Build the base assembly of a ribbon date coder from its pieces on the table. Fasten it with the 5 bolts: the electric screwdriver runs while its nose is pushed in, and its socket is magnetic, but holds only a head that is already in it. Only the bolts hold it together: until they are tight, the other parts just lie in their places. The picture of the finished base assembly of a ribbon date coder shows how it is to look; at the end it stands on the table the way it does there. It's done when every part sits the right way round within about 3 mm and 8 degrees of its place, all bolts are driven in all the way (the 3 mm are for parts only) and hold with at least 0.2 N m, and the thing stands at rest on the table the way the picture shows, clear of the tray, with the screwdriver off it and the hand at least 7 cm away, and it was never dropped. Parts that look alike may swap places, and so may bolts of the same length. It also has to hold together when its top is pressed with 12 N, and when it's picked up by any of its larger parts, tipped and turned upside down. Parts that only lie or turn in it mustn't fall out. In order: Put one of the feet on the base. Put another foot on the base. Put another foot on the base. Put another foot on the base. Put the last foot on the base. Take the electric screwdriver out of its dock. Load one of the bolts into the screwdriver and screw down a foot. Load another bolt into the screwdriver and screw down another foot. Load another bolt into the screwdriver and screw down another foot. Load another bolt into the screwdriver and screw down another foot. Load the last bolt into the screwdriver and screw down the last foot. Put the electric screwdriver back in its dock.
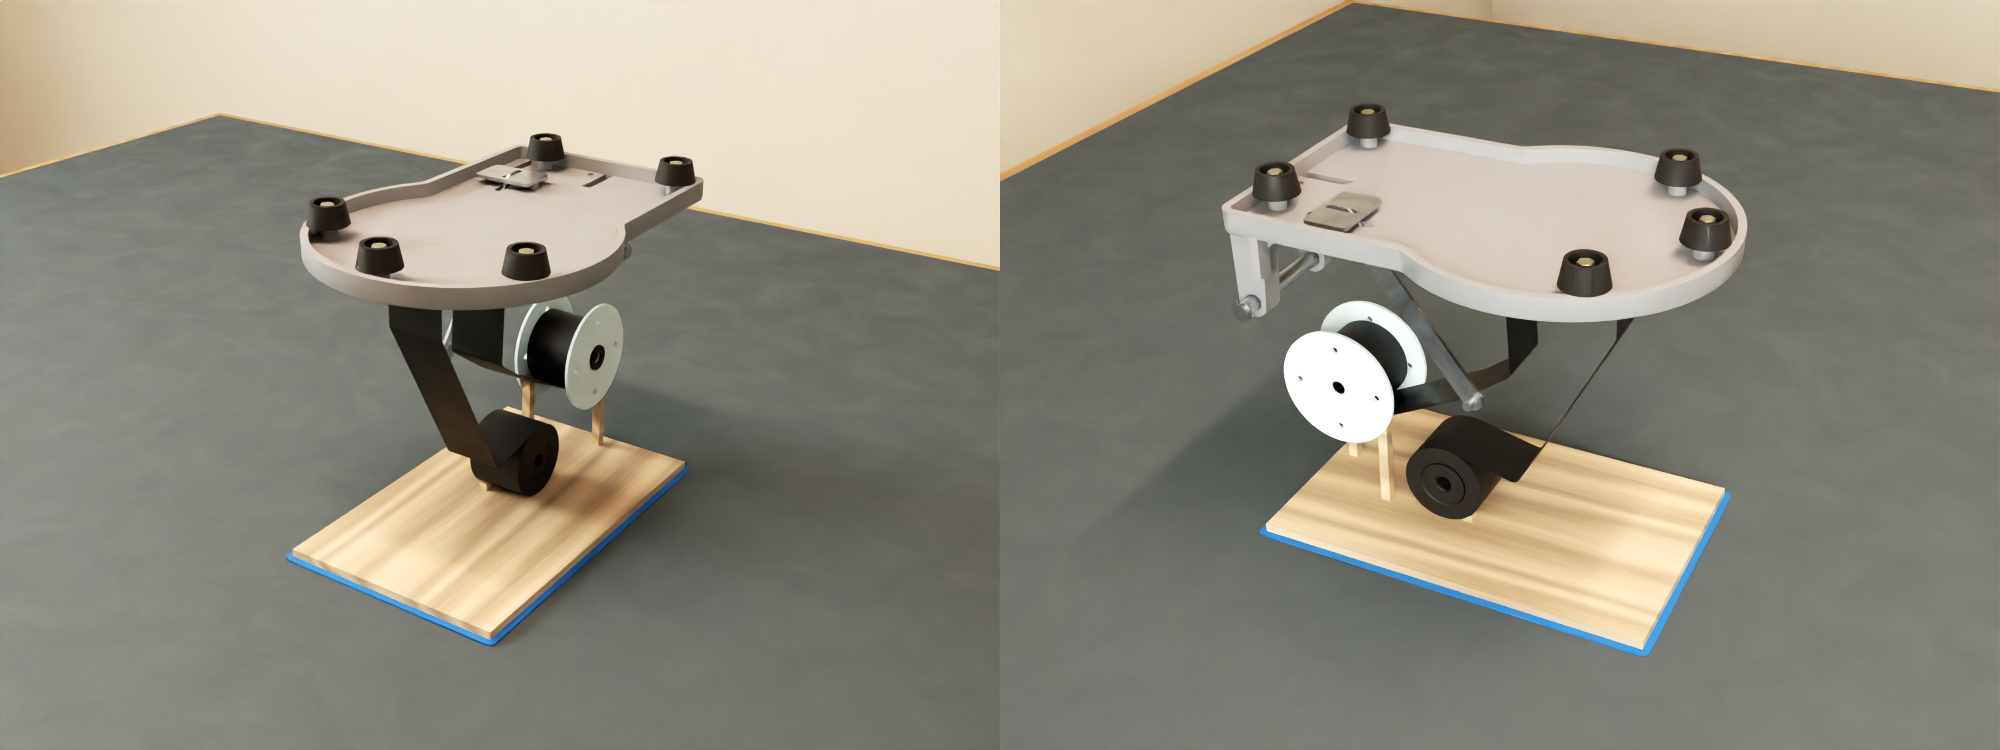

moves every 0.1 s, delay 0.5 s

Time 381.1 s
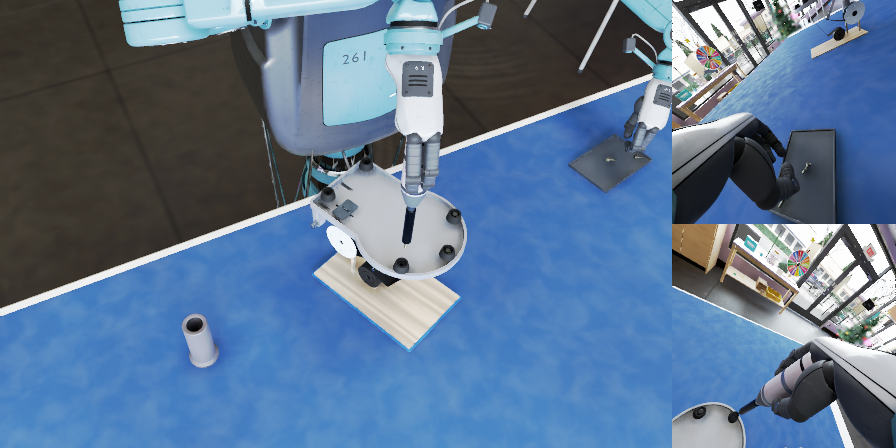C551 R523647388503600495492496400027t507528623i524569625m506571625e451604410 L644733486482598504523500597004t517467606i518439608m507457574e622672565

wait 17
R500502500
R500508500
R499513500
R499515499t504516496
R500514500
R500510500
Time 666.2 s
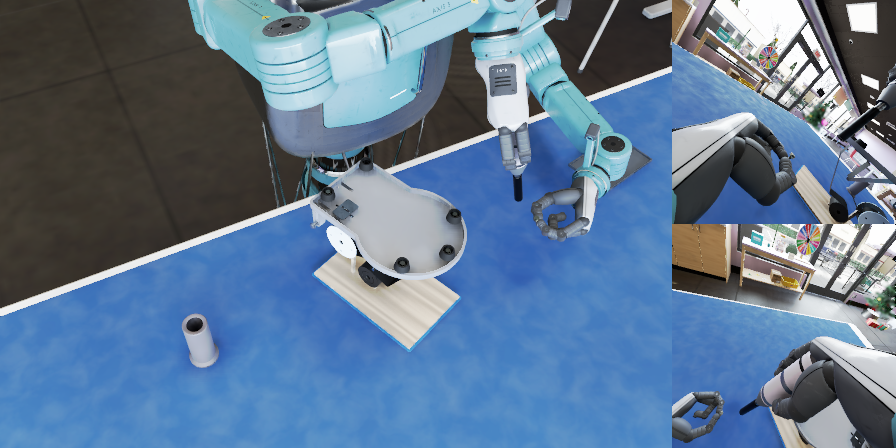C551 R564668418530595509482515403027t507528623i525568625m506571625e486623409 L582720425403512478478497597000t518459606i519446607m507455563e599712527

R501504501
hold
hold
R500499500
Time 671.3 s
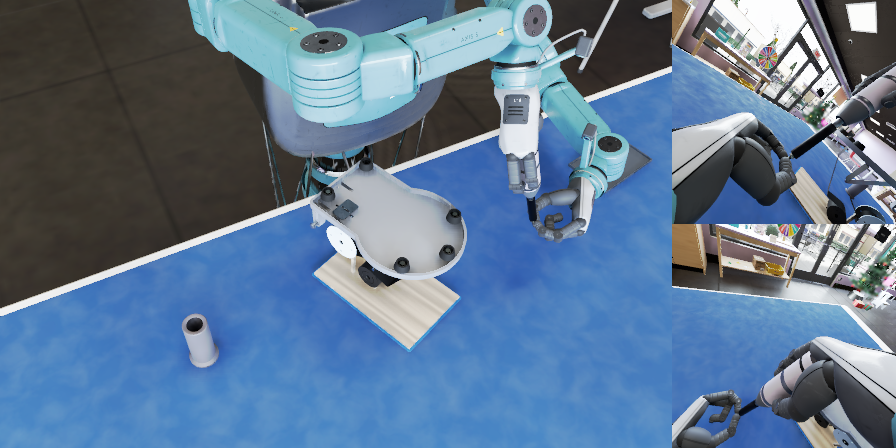C551 R570680418532594507470518406027t507528624i525568625m506571625e495631412 L580718423403512478478497597000t518459606i519446607m507455563e598712526

L502498503
L500499502
L499500500
L499500499
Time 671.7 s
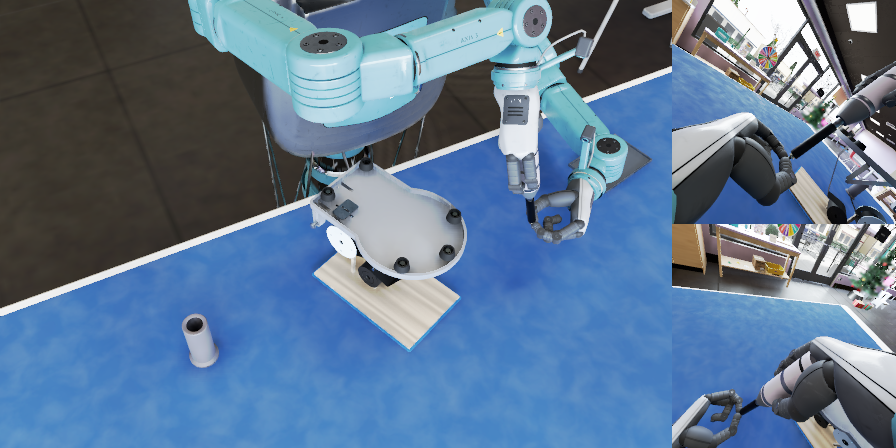C551 R570680418532594507469518406027t507528623i525568625m506571625e495631412 L579719422403512478478497597000t518459606i519446607m507455563e598712525

hold
hold
hold
Rt504517495
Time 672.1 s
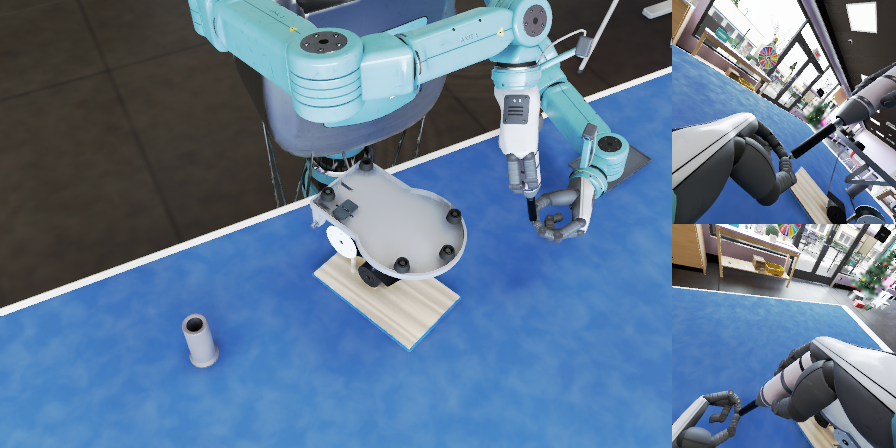C551 R570680418532594507470518406027t507528624i525568625m506571625e495631412 L580718423403512478478497597000t518459606i519446607m507455563e598712526

hold
hold
hold
hold
hold
Rt504516496
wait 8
L499499500
L499498499
L499497499
L498496499
L498496500
L499495500
Rt504516496 L499495500
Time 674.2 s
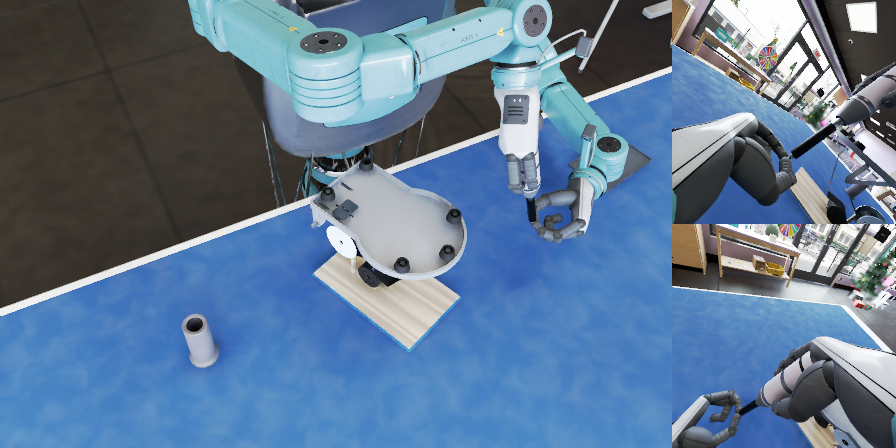C551 R570680418532594507470518406027t507528623i525568625m506571625e495631412 L579718423403512478478497597000t518459606i519446607m507455563e598712526

L498495499
L498495499
L499495500
L499496500
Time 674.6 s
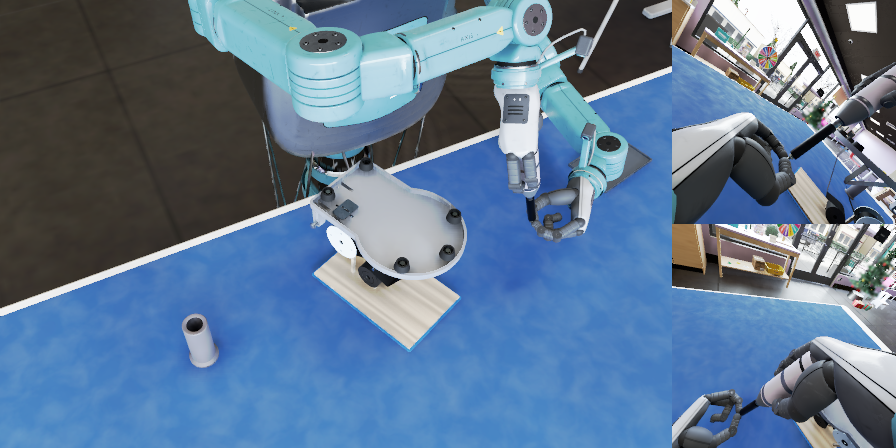C551 R570680418532594507469518406027t507528623i525568625m506571625e495631412 L579718423403512478478497597000t517459606i519446607m507455563e598712526

hold
L499499500
L500501500
hold
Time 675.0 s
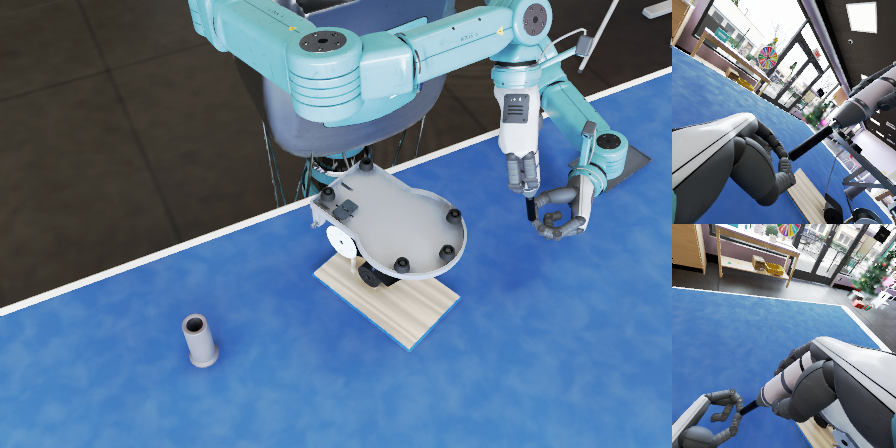C551 R570680418532594507469518406027t506528623i525568625m506571625e495631412 L579716422403512478478497597000t517459606i519446608m507455563e598712526

hold
L499499500500500500500
hold
hold
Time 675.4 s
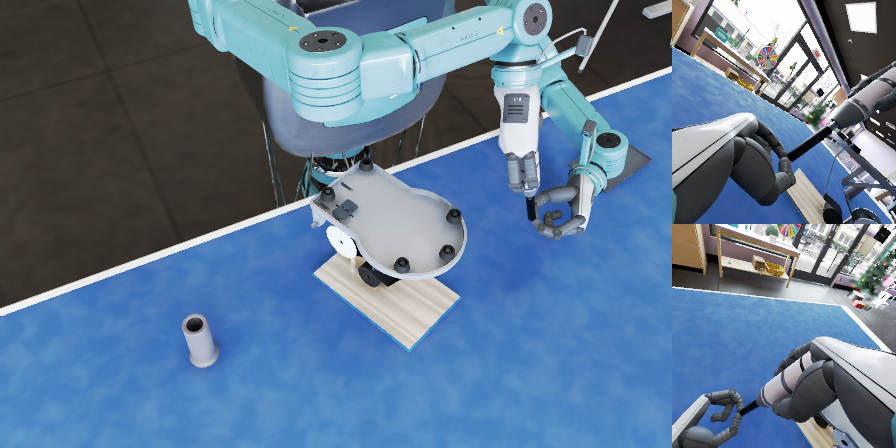C551 R570680418532594507470518406027t506528623i525568625m506571625e495630412 L579716423403512478478497597000t517459606i519446608m507455563e599711526

hold
Rt505516496
hold
hold
hold
hold
Rt506516496
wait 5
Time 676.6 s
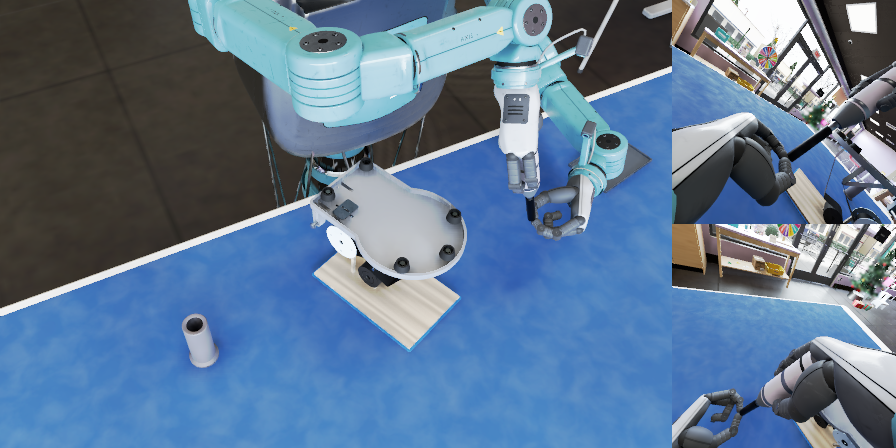C551 R570680418532594507470518406027t506528623i525568625m506571625e495631412 L579716423403511478478497597000t517459606i519446608m507455563e598712526

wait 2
L500500500t503488492i503512492
Lt501495497i501505497
L500501500t500501500i500499500
L502501501
L505502501t500502500i500498500
Rt504516496 L510503503t500503500i500497500
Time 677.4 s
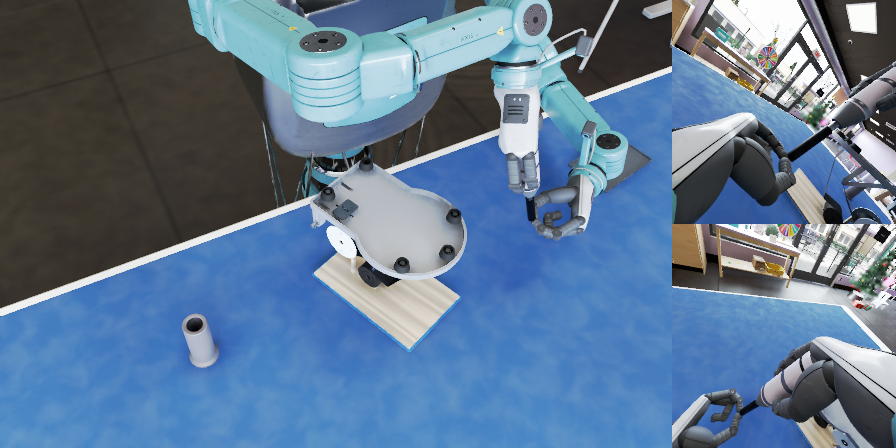C551 R570680418532594507470518406027t507528623i525568625m506571625e495631412 L579716423403511478478497597000t517459606i519446608m507455563e598712526

L514505504t500505500i499495500m500500501
L511504503t500505500m500501505
L505502502m500502507
Lt500502501m500501507
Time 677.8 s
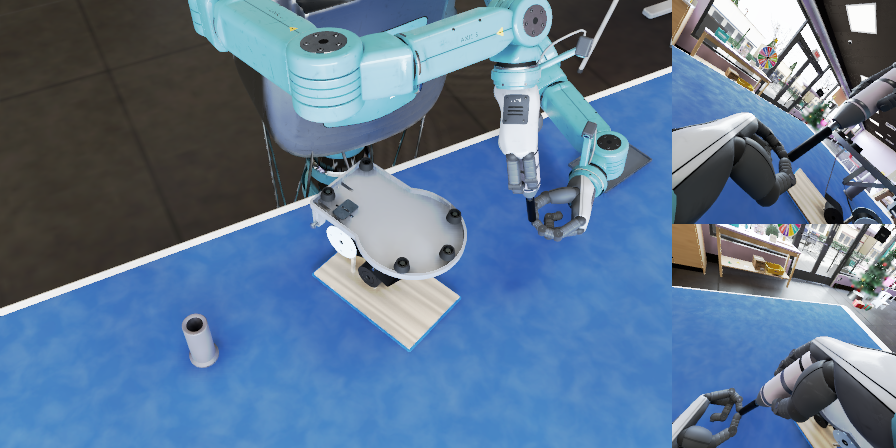C551 R570680418532594507470518406027t507528623i525568625m506571625e495631412 L579717423403511478478497597000t517460606i519445608m507455563e598712526

Lm500500506
hold
hold
Lm499500502
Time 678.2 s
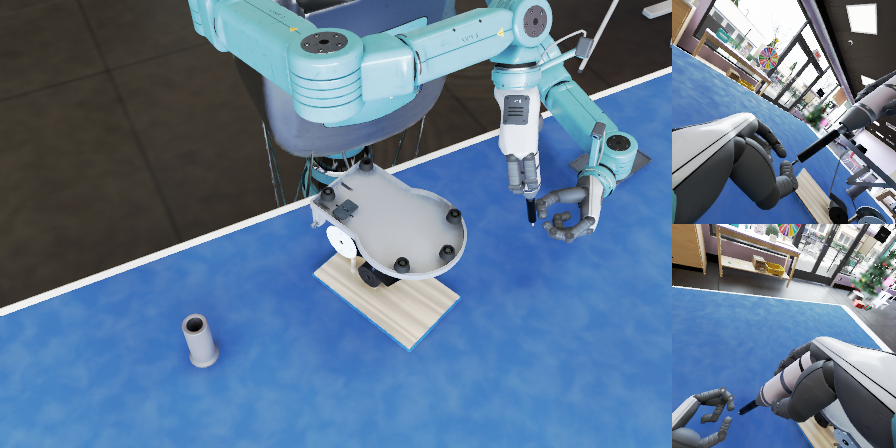C551 R570681418532594507470518406027t508528624i525568625m506571625e495631412 L584718424403511478478497597002t517465606i518440608m507456566e599711526

hold
Lm500500501
Rt503516495
hold
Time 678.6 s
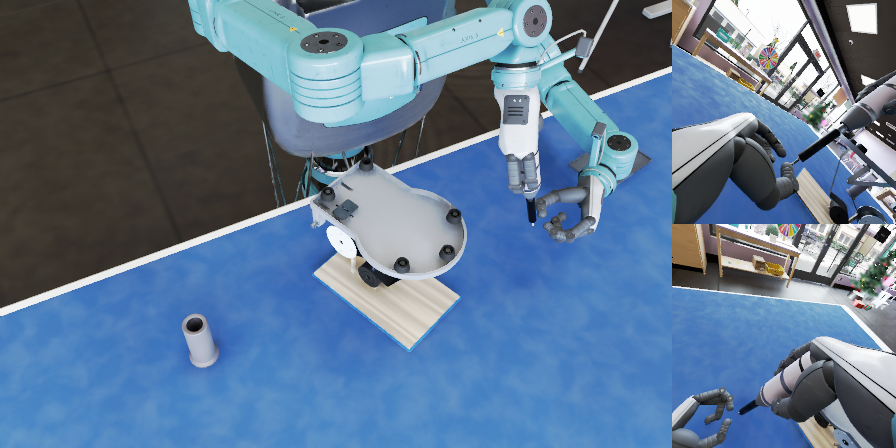C551 R570680418532594507470518406027t507528624i525568625m506571625e495631412 L584718424403512478478497597003t517466607i518440608m507457573e600711526

Rt503516496
hold
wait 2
Ri499493498
hold
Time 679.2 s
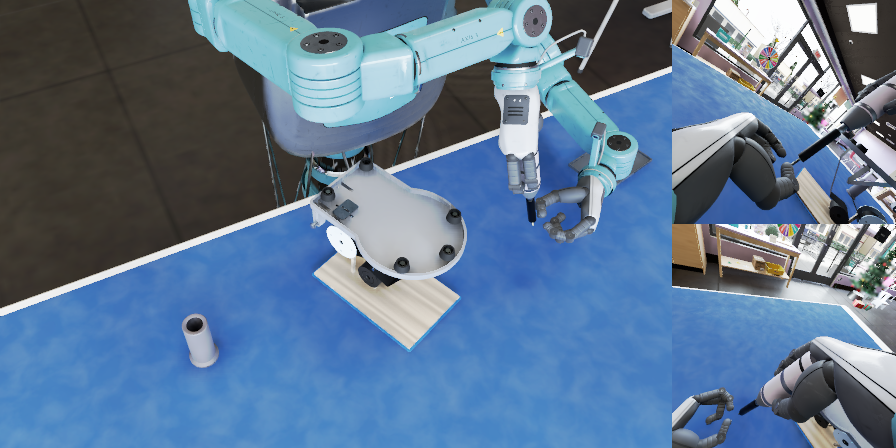C551 R570680418532594507470518406027t507528623i525568625m506571625e495631412 L584718424403512478478497597003t517466607i518440608m507457574e600711526

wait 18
Rt504516496
hold
hold
hold
R498495500500499500500 L500498500501500499500t501502500i500498500
R496488501499496500500 L502494501501500496500
R493481502498492500500 L502490502503499492500t500504500i499496500
R489479504498488500500e484485494 L501488503504499488500
R485480505497485500500 L499489504505498485500t499504500i499497500
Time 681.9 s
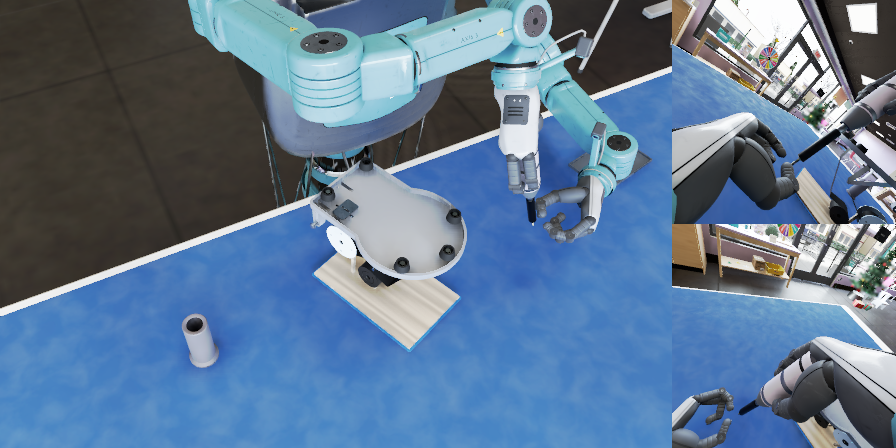C551 R570680418532594507470518406027t507528623i525568625m506571625e495631412 L584718424403512478478497597003t517466607i518440608m507457574e600711526

R483482504497483500500 L498490504506498483500i500498500
R482484504497482500500 L498491504506498482500t500503500i500497500
R483485504497481500500 L499491504506498482500
R484486504497482500500 L499492504506498482500t500502500i500498500
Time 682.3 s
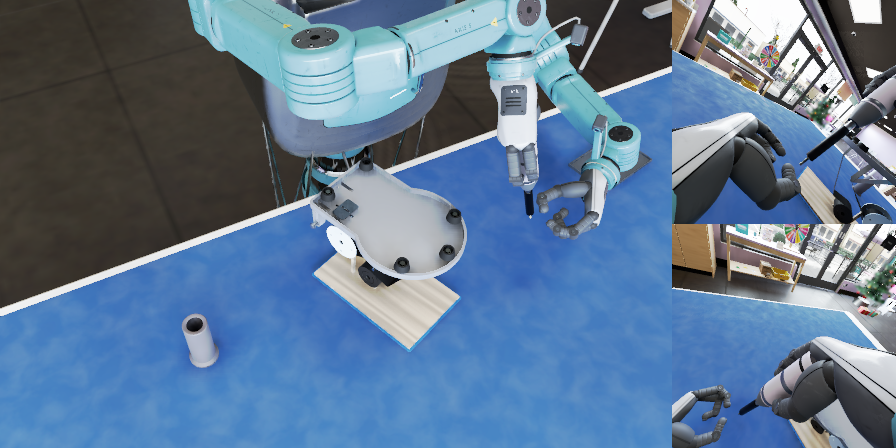C551 R568675419532595508477516404027t507528623i525568625m506571625e493629411 L585716424405520478477496597007t518469606i518437608m507457574e602709527

R484487504497482500500 L498494505507498482500
R483489505497482501500 L497494504507498482500t500502500i500498500
R483490505497482500500e474496494 L497495504506498482500
R484490504497482500500 L498495504506498482500t499503500i499498500
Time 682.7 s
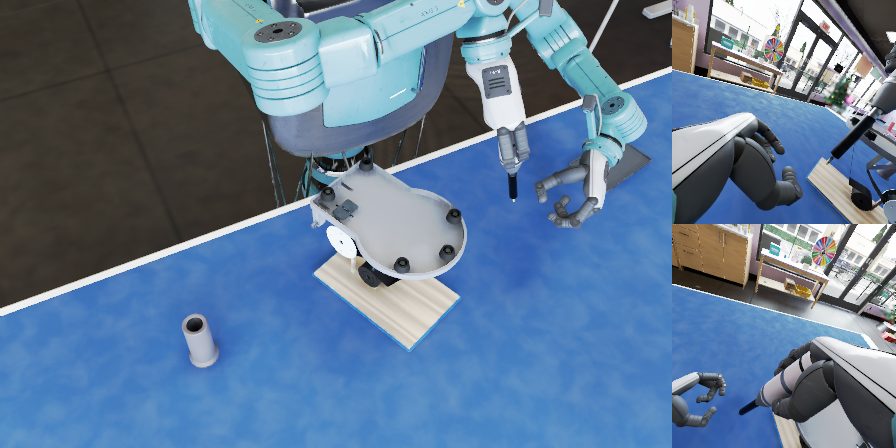C551 R561668421529595511502511401027t507528623i525568625m506571625e483624408 L584713426414545478473495596013t517473606i517433608m507457574e610703531

R484490504497482500500 L497495504506498482500
R484491505497482500500 L497497504507498482500t499503500i499498499
R484490505497482500500 L497496503507499482500t500502500
R484489505497482500500 L497496503506499482500i500498500
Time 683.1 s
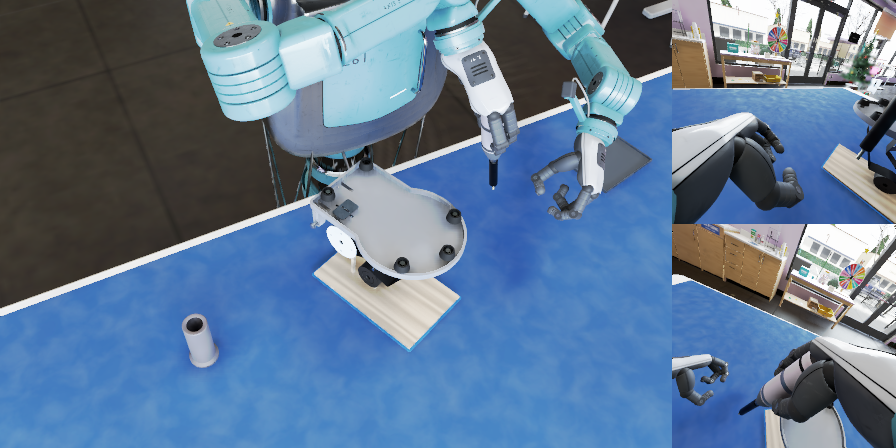C551 R554664424525596514528507404027t507528623i525568625m506571625e473623404 L584711428429568481468494595016t517475606i517431608m507457574e617697531

R484489505497482500500 L497496504506498482500
R484490505497482500500 L497497504507498482500
R484491505497482500500 L496498503507498482500
R484491505497482500500 L497500503506498483500
